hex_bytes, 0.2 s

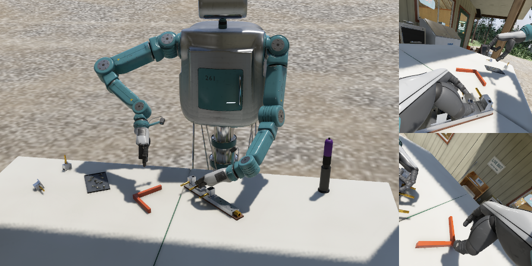R -242 938 1695, 0 98 -21, 1 -21 -98, 25, tips 15 19 124, 15 74 126, 7 44 74. L -13 1015 1660, -52 58 63, 77 -1 64, 13, tips 16 -28 124, 16 -67 125, 7 -45 63. Base. Camera 1841, -1 43 90, 100 2 0

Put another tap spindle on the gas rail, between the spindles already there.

800800800800800800BD48008008008008008008008008007FA8058068117EE7FEFFF800800800800800800800800800800800800
